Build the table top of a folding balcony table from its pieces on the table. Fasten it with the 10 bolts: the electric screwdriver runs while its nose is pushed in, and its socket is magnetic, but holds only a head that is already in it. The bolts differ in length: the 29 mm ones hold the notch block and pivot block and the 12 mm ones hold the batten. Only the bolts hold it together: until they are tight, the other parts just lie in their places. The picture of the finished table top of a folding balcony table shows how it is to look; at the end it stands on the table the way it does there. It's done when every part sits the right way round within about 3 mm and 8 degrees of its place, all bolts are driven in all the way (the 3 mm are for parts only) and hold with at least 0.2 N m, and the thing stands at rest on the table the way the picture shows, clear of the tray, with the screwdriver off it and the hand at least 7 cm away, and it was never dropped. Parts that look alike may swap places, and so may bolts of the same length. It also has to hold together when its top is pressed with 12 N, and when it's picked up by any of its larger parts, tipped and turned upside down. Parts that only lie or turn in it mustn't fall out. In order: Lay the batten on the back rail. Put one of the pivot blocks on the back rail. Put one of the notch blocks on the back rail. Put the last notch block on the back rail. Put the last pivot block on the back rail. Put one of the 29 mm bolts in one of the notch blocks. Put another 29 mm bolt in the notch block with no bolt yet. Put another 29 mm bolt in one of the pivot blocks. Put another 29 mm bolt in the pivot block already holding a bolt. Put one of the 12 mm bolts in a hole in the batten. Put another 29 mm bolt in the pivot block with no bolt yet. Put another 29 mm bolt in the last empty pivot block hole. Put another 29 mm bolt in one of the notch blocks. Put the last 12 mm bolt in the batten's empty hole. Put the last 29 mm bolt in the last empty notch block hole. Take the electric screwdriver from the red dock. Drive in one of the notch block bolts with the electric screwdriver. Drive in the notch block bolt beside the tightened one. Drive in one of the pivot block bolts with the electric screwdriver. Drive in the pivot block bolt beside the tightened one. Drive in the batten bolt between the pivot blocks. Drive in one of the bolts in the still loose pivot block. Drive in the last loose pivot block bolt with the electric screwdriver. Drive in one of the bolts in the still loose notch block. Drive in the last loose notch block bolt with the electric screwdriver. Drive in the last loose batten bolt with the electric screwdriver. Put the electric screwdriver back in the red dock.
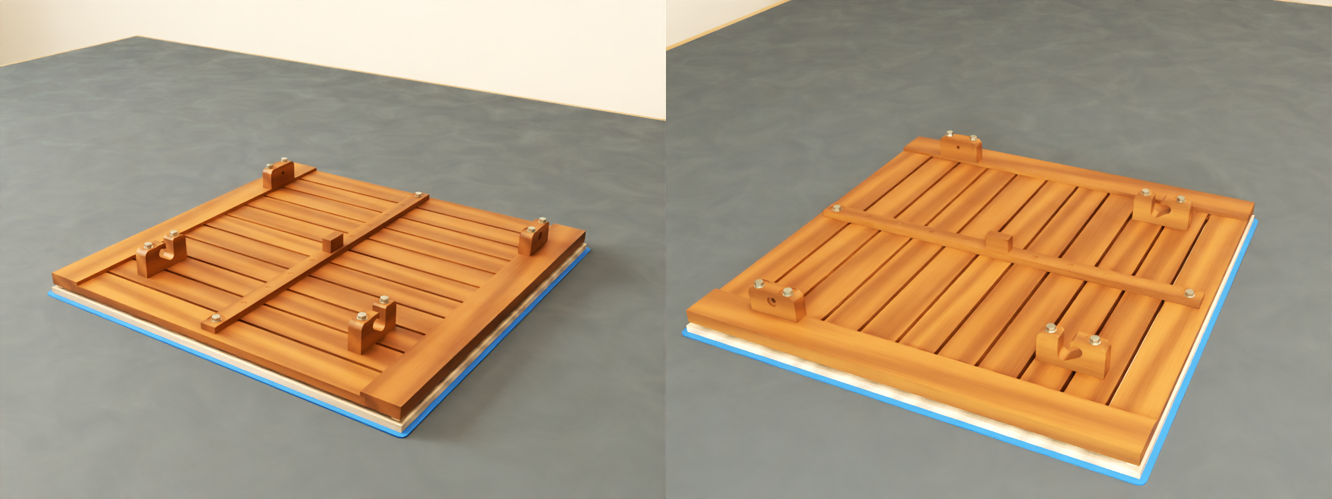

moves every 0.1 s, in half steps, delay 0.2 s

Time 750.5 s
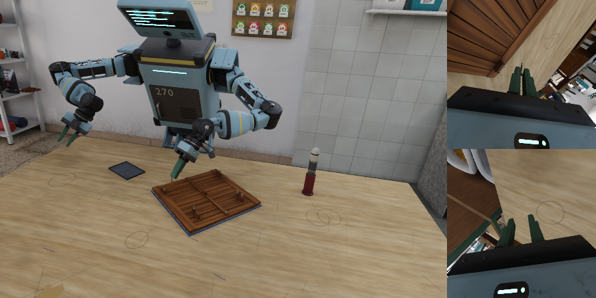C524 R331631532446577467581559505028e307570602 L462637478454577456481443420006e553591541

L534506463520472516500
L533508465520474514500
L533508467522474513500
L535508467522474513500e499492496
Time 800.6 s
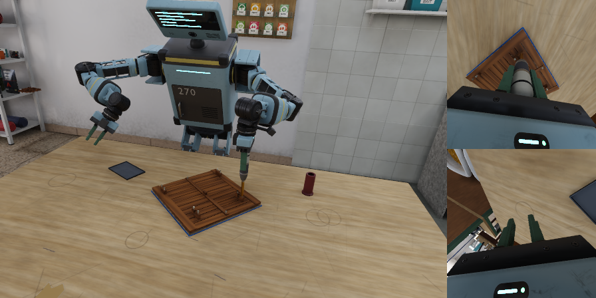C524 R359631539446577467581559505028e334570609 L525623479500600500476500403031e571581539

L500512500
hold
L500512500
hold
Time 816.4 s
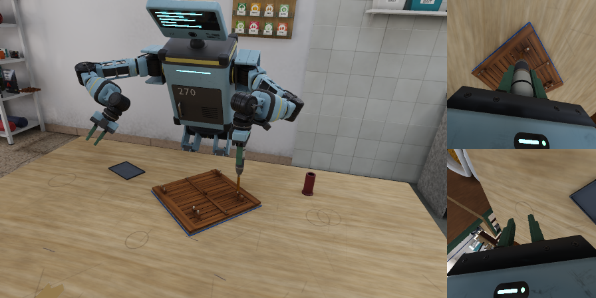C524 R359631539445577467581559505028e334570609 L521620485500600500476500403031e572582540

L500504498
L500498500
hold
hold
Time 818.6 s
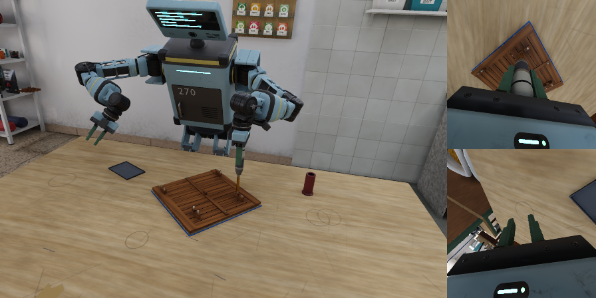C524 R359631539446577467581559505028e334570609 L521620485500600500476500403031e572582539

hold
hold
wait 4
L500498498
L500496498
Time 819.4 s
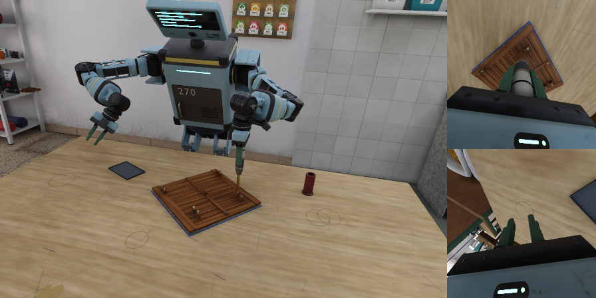C524 R359631539446577467581559505028e334570609 L521620485500600500476500403031e572582539

hold
L500496502
hold
L500498502
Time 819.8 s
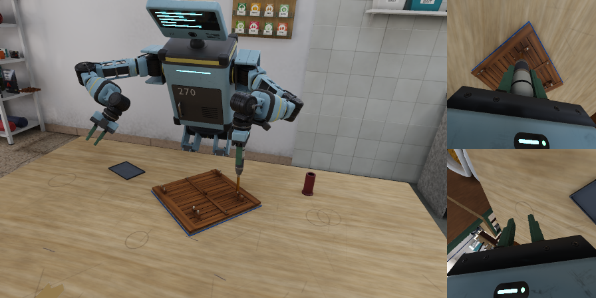C524 R359631539446577467581559505028e334570609 L521620484500600500476500403031e572582539

L500500502
L500502500
hold
L500502500
L500498500
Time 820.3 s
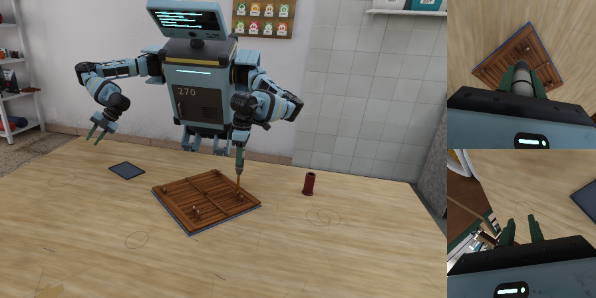C524 R359631539445577467581559505028e334570609 L521620485500600500476500403031e572582539

hold
hold
hold
hold
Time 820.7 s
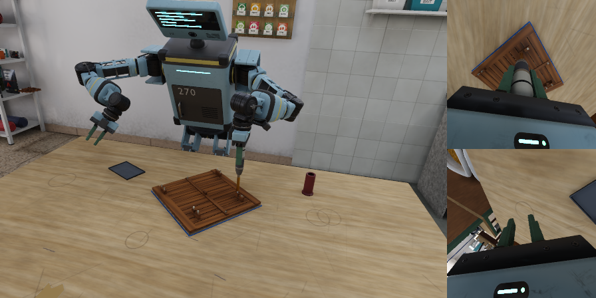C524 R359631539446577467581559505028e334570609 L521620485500600500476500403031e572582539

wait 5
L498498499
L498496499
L500496502
hold
L500502502
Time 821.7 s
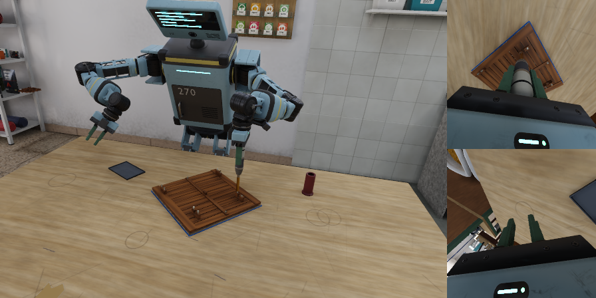C524 R359631539446577467581559505028e334570609 L521620484500600500476500403031e572582539

hold
L500502500
L500498500
hold
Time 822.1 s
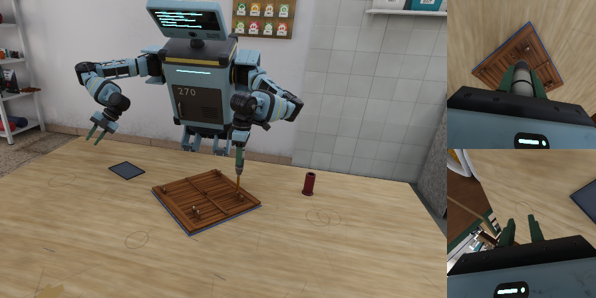C524 R359631539446577467581559505028e334570609 L521620485500600500476500403031e572582540

hold
hold
hold
hold
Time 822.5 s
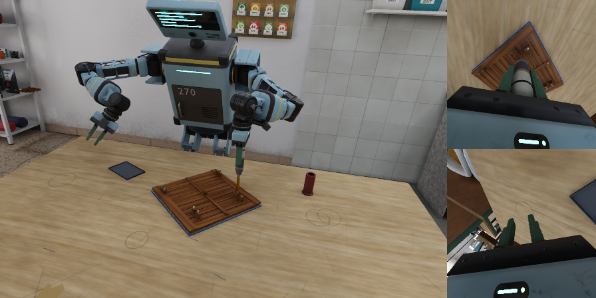C524 R359631539446577467581559505028e334570609 L521620485500600500476500403031e572582539

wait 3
L500500500
L500504500
L500510500
L500514500
hold
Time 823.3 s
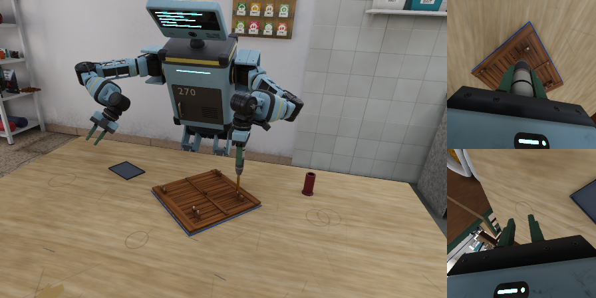C524 R359631539446577467581559505028e334570609 L521620485500600500476500403031e572582540

hold
L502510500
L500510498
hold
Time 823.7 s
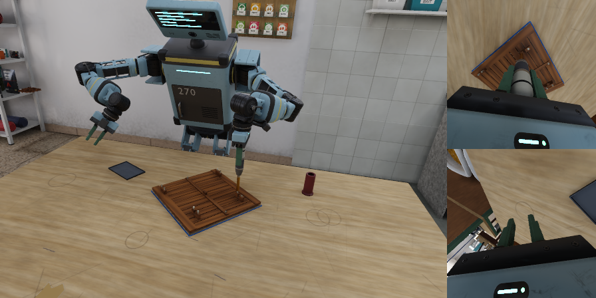C524 R359631539446577467581559505028e334570609 L521621485500600500476500403031e572582540

L498510499
hold
L500510500
L500510500
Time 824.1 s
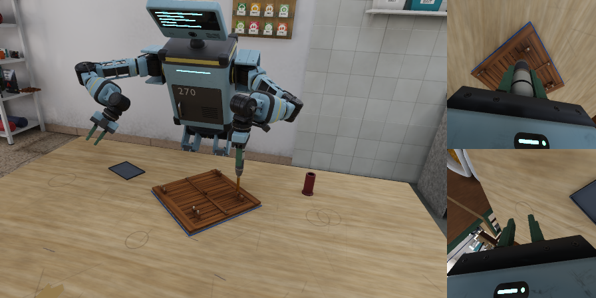C524 R359631539446577467581559505028e334570609 L521622485500600500476500403031e572582540

hold
L500510498
hold
hold
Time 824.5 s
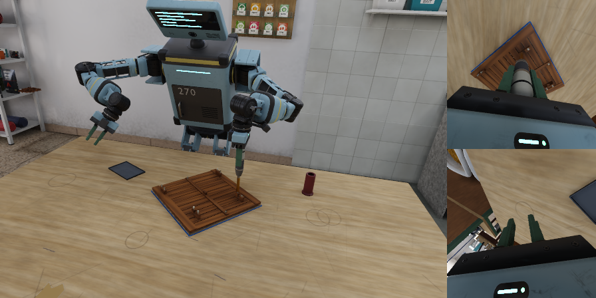C524 R359631539446577467581559505028e334570609 L521622485500600500476500403031e572583540

L498512499
hold
hold
L500510500
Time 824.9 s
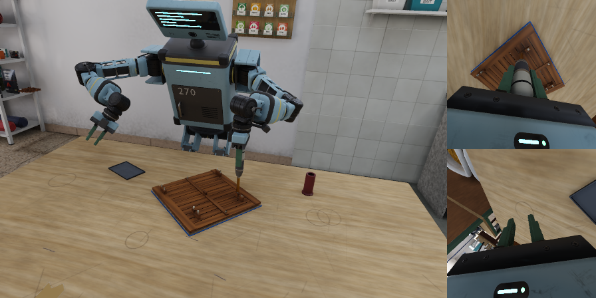C524 R359631539446577467581559505028e334570609 L521622485500600500476500403031e572583540

hold
L500512500
hold
hold
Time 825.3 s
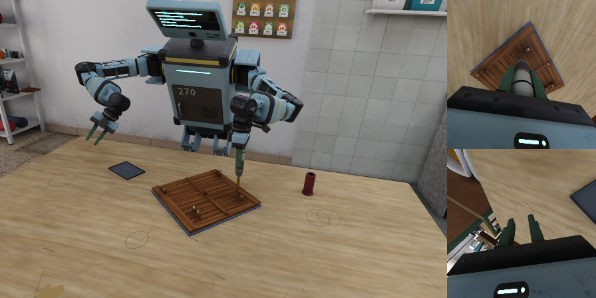C524 R359631539446577467581559505028e334570609 L521622485500600500476500403031e572583540

hold
L500512500
hold
hold
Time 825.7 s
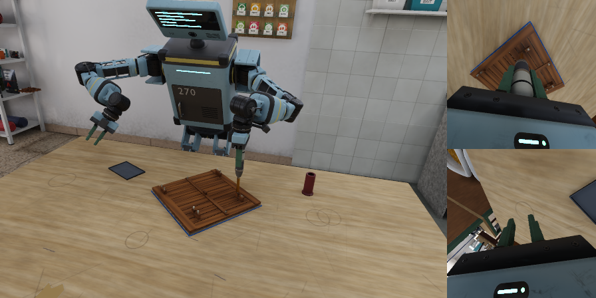C524 R359631539446577467581559505028e334570609 L521622485500600500476500403031e572583540

hold
L500512498
L500512498500502500500
hold
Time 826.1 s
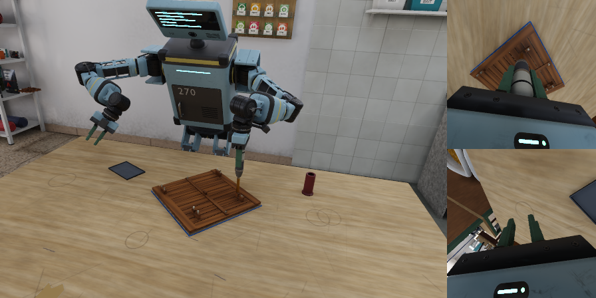C524 R359631539446577467581559505028e334570609 L521623485500600500476500403031e572583540

L500512500
hold
hold
hold
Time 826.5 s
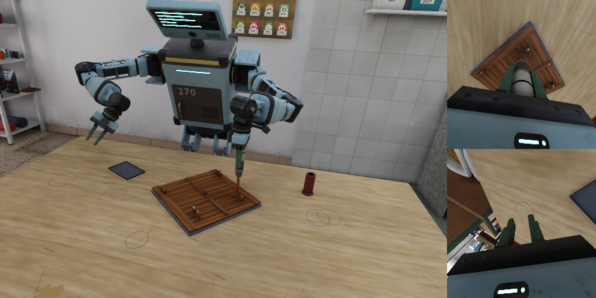C524 R359631539446577467581559505028e334570609 L521623485500600500476500403031e572583540

L500512498
L500512500
L500512500
hold
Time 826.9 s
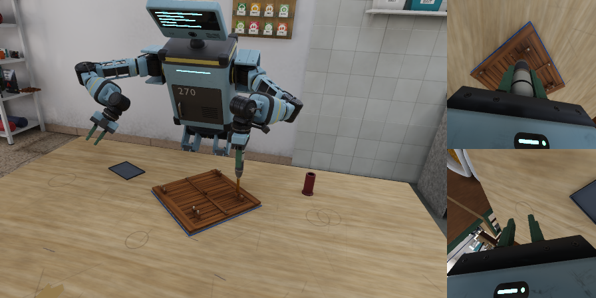C524 R359631539446577467581559505028e334570609 L521623485500600500476500403031e572583540

L500514500
L501512498
hold
hold
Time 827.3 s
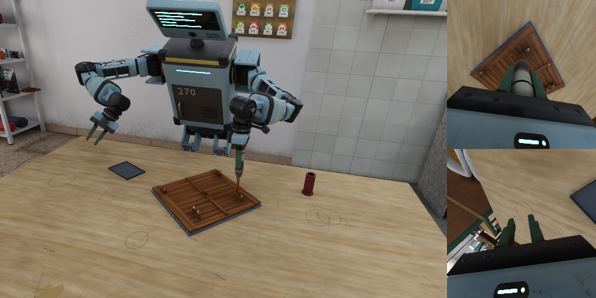C524 R359631539446577467581559505028e334570609 L521623485500600500476500403031e572583540

L500512500
hold
hold
hold
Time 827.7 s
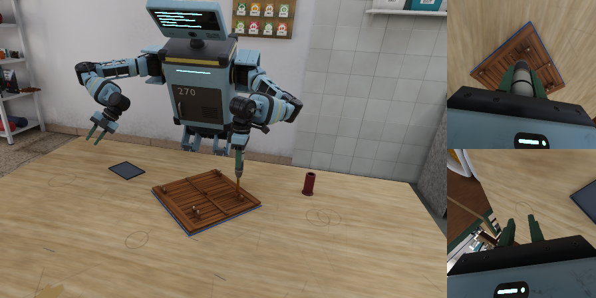C524 R359631539446577467581559505028e334570609 L521623485500600500476500403031e572583540

L500512500
hold
hold
hold
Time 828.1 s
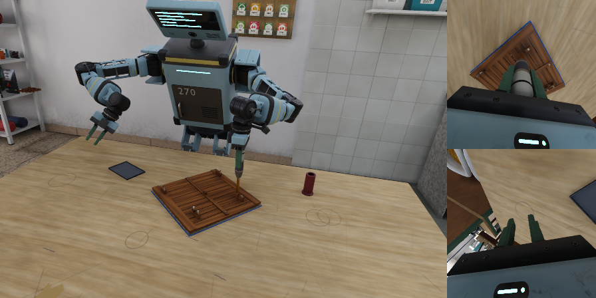C524 R359631539446577467581559505028e334570609 L521623485500600500476500403031e572583540

hold
hold
hold
hold
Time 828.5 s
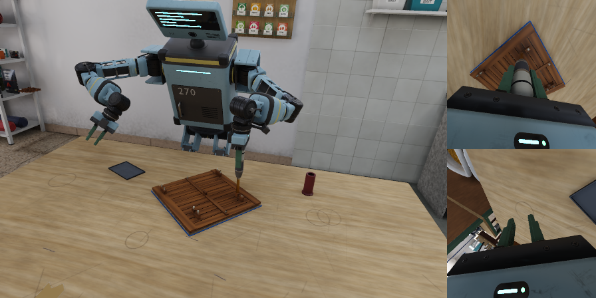C524 R359631539446577467581559505028e334570609 L521623485500600500476500403031e572583540

L500498500
L500480500
L500480500
L500484500
L500494500
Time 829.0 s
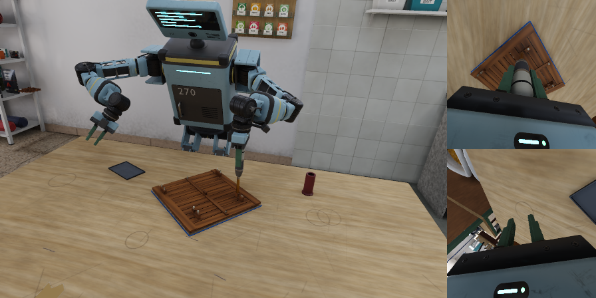C524 R359631539446577467581559505028e334570609 L521621485500600500476500403031e572582540

hold
hold
L500498500
L497490503
L494482510
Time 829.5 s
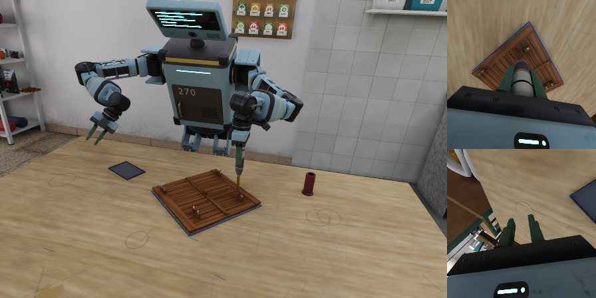C524 R359631539445577467581559505028e334570609 L521620485500600500476500403031e572582539

L485486531e513486503
L478494555
L470496571e521486509
L464498579
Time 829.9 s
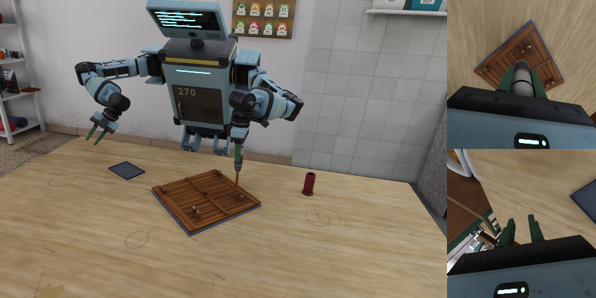C524 R359631539445577467581559505028e334570609 L519618488500600500476500403031e573580540

L463496583
L465496585e509492504
L467490576e508478498
L470490569
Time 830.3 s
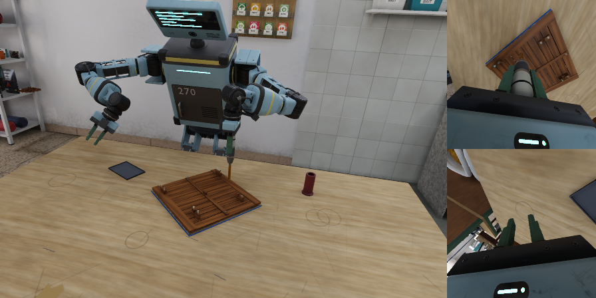C524 R359631539445577467581559505028e334570609 L511617507500600499476499403031e577579542

L475496558
L480498544502502500500
L488504528
L493506514
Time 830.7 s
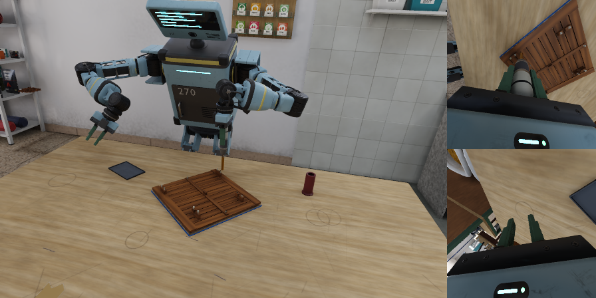C524 R359631539446577467581559505028e334570609 L505616521500600500475500403031e576578541

L497504505
hold
hold
hold
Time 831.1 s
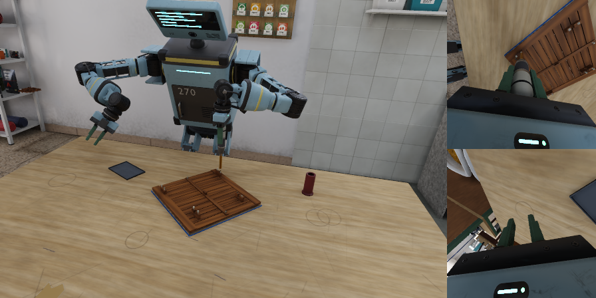C524 R359631539445577467581559505028e334570609 L504617524500600500475500403031e576579541

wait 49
L500502500
L500504500
L500506502
L500508500
L500510500
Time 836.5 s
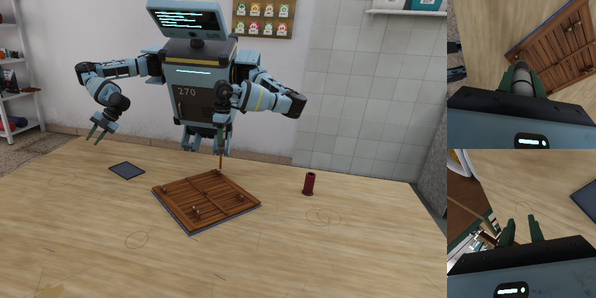C524 R359631539446577467581559505028e334570609 L504618523500600500475500403031e576579541

L500508502
L500506502
L500504500
L500498500
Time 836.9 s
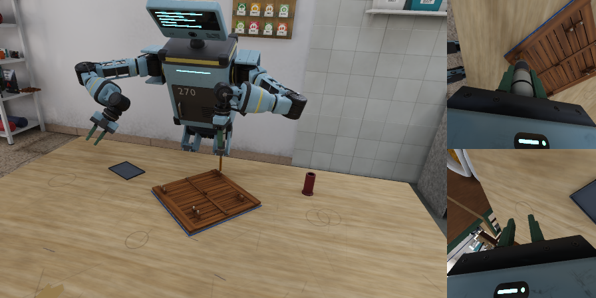C524 R359631539446577467581559505028e334570609 L504620524500600500475500403031e576580541

hold
hold
hold
hold
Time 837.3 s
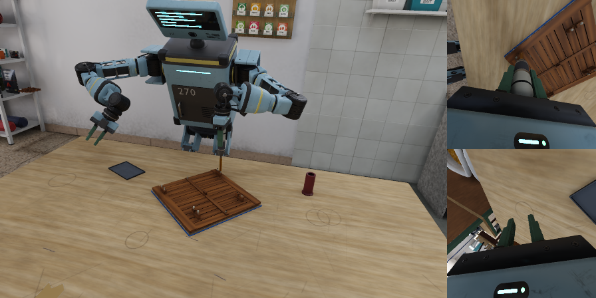C524 R359631539446577467581559505028e334570609 L504620524500600500475500403031e576580541

hold
hold
hold
hold
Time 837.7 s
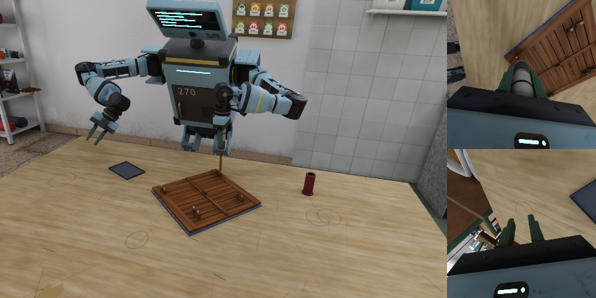C524 R359631539446577467581559505028e334570609 L504620524500600500475500403031e576580542

hold
L500502500
L500506500
L500510500
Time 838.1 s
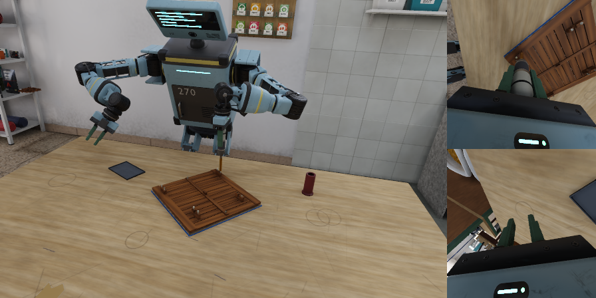C524 R359631539446577467581559505028e334570609 L504620524500600500475500403031e576580542

L500512500
hold
hold
L498508500
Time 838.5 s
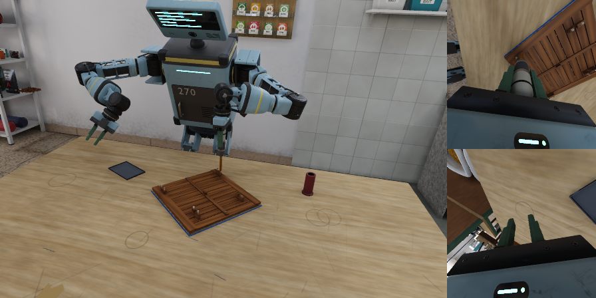C524 R359631539446577467581559505028e334570609 L504621524500600501475501403031e576580542

hold
L500508500
hold
L500510500
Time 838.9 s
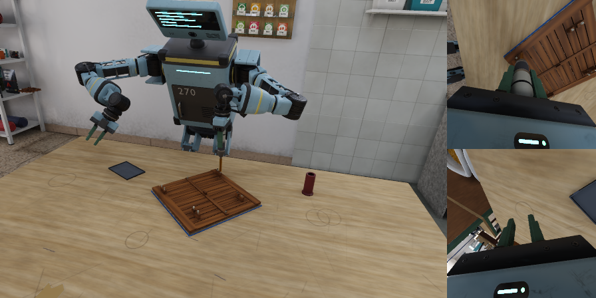C524 R359631539446577467581559505028e334570609 L504621524500600500475500403031e576581542

hold
hold
L500508500
L500510500
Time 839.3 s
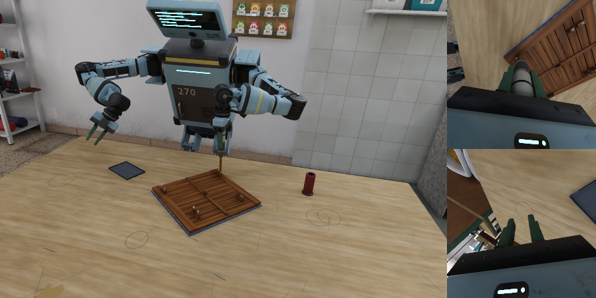C524 R359631539446577467581559505028e334570609 L504622524500600500475500403031e576581542

hold
hold
L500510500
hold
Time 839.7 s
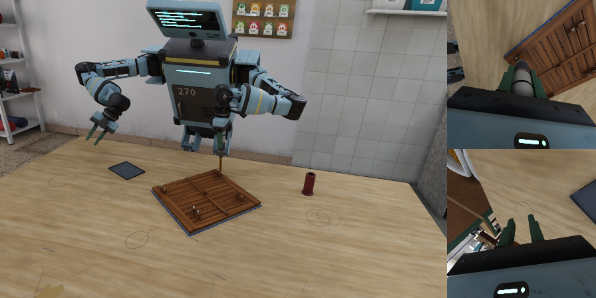C524 R359631539446577467581559505028e334570609 L504622524500600500475500403031e576581542

hold
L500510500
hold
hold
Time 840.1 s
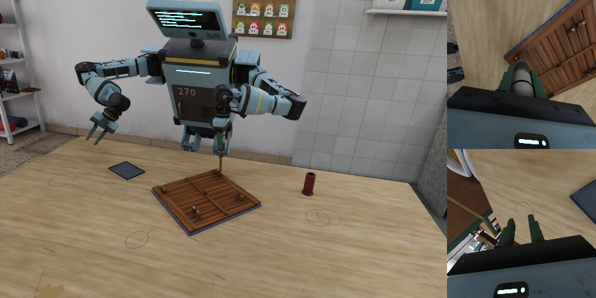C524 R359631539446577467581559505028e334570609 L504622524500600500475500403031e576581542

L502510500
hold
L500510500
L500510500
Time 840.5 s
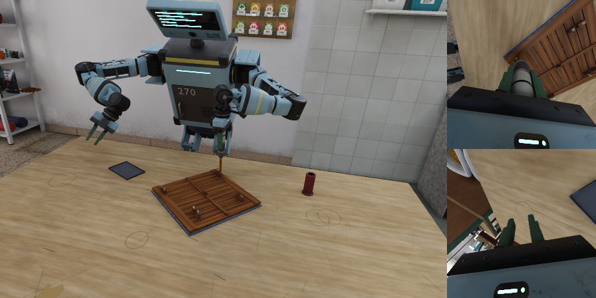C524 R359631539446577467581559505028e334570609 L504622524500600500475500403031e576581542

hold
L500510500
L500512500
hold
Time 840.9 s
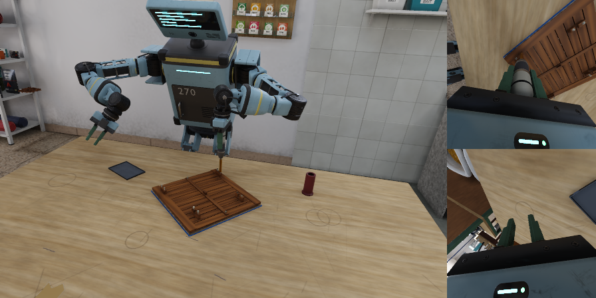C524 R359631539446577467581559505028e334570609 L504623524500600500475500403031e576581542

hold
hold
hold
hold
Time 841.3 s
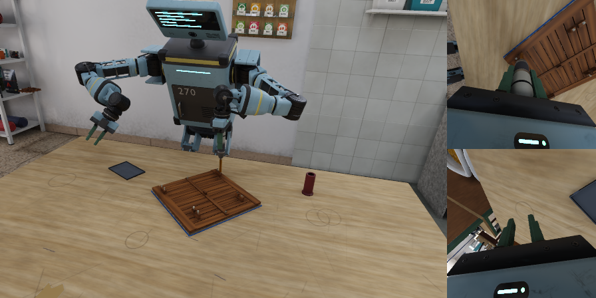C524 R359631539446577467581559505028e334570609 L504623524500600500475500403031e576581542

hold
hold
L500512500
hold
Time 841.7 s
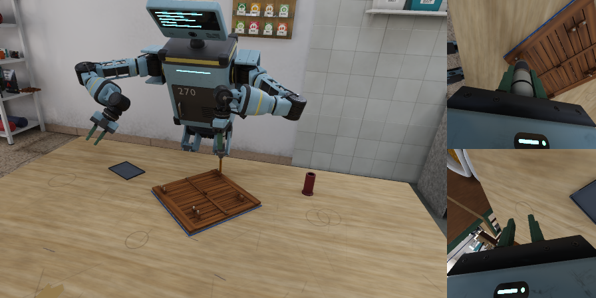C524 R359631539446577467581559505028e334570609 L504623523500600500475501403031e576581542

hold
hold
hold
hold
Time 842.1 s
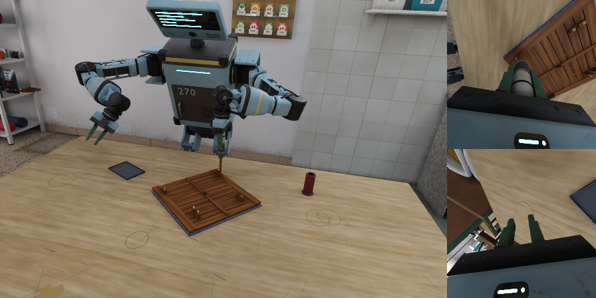C524 R359631539446577467581559505028e334570609 L504623523500600500475501403031e576581542

hold
hold
L502512500
hold
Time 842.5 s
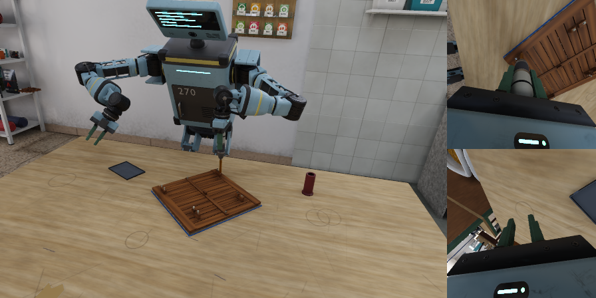C524 R359631539446577467581559505028e334570609 L504623523500600500475501403031e576582542

hold
L500510500
hold
hold
